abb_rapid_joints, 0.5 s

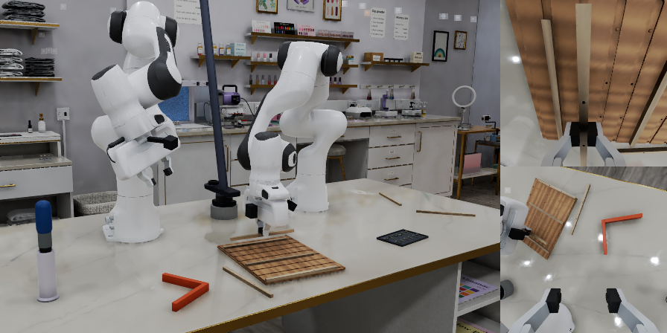R joints -34 -29 14 159 42 54 -70, 417 -430 264, 22 39 -89, 39 -88 -29, 52. L joints 41 29 12 123 -10 29 -34, 392 -98 66, -1 -1 -100, 100 -8 -1, 8. Camera 1574 -923 509, -82 54 -17, 55 84 1
T_ROB_R: MoveAbsJ [-34.3,-29.5,13.7,159.5,41.9,53.5,-69.9], vmax, fine, tool0;
T_ROB_R: g_MoveTo 52.1;
T_ROB_L: MoveAbsJ [41.0,29.2,12.2,123.1,-10.0,28.6,-34.1], vmax, fine, tool0;
T_ROB_L: g_MoveTo 8.0;

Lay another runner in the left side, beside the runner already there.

T_ROB_R: MoveAbsJ [-47.4,-27.6,10.0,157.4,26.9,55.8,-63.2], vmax, fine, tool0;
T_ROB_L: MoveAbsJ [42.7,32.7,10.7,122.6,-12.9,25.9,-33.4], vmax, fine, tool0;
T_ROB_L: g_MoveTo 0.5;
